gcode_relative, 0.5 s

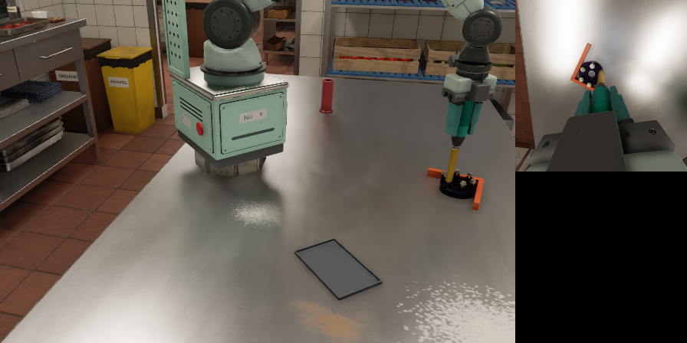R 354 -435 929, 1 0 -100, -95 32 0, 33. Camera -540 -1012 1318, 47 76 -46, 85 -53 0

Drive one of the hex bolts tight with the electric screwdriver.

G91 G1 X-0.3 Y0.1 Z-2.6 A0.0 B0.0 C0.0 S22.9
